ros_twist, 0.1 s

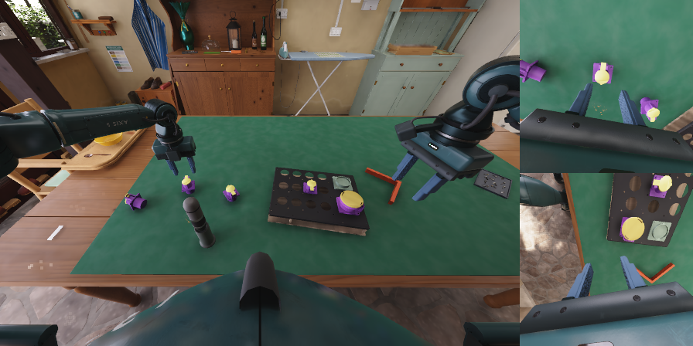R 369 -332 242, -1 0 -100, 98 18 -1, 50. L 551 262 116, 0 1 -100, 20 -98 -1, 48. Base. Head 0 44. Camera 111 0 528, 72 0 -70, 0 -100 0

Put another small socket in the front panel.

right_twist: {linear: {x: 0.000, y: 0.000, z: 0.000}, angular: {x: 0.00, y: 0.00, z: 0.00}}
right_gripper: {position: 0.050}
left_twist: {linear: {x: 0.005, y: 0.030, z: -0.003}, angular: {x: 0.03, y: 0.01, z: 0.21}}
left_gripper: {position: 0.048}
cmd_vel: {linear: {x: 0.000, y: 0.000}, angular: {z: 0.00}}
head: {pan: 0.00, tilt: 0.00}
